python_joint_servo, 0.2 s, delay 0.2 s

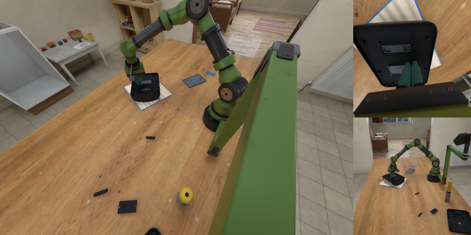R joints 22 43 46 90 149 -70 -76, 501 34 88, 17 -17 -97, 70 71 0, 6. Camera 16 436 537, 29 -51 -81, -87 -49 0
arm.servo_j([0.391, 0.759, 0.802, 1.571, 2.606, -1.218, -1.329])
arm.gripper.move(0.006)

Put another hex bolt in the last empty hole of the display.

arm.servo_j([0.386, 0.769, 0.793, 1.571, 2.594, -1.208, -1.318])
arm.gripper.move(0.000)
